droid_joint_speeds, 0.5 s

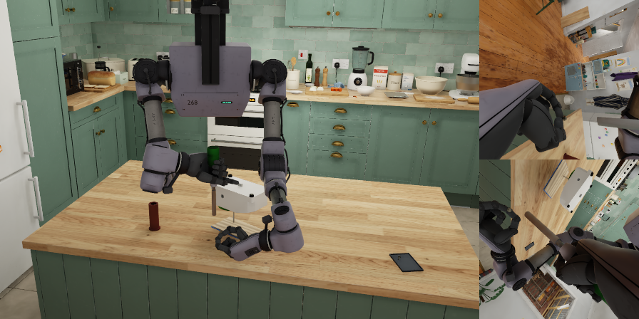R joints 25 -9 86 -111 109 6, 471 59 405, 37 92 -14, -90 31 -31, 0, tips 33 78 94, 26 110 121, 5 37 67, -11 32 64, -25 27 65. L joints 27 -2 61 71 -105 26, 445 26 214, -74 -67 8, -51 64 58, 0, tips 16 -39 108, 21 -51 109, 5 -43 68, -12 -41 60, -27 -39 54. Torso joints 576. Base. Camera 1696 1 901, -94 6 -33, 6 100 1

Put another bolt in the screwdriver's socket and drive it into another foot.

[0.01, 0.00, -0.01, 0.00, 0.00, 0.00, 1.00, 0.000, 0.000, 0.000, 0.000, 0.000, 0.000, 0.000, 0.000, 0.000, 0.000, 0.000, 0.000, 0.000, 0.000, 0.000, 0.01, 0.00, -0.02, 0.00, 0.00, -0.01, 1.00, 0.000, 0.000, 0.000, 0.000, 0.000, 0.000, 0.000, 0.000, 0.000, 0.000, 0.000, 0.000, 0.000, 0.000, 0.000, 0.000, -0.229, 0.024, 0.292]
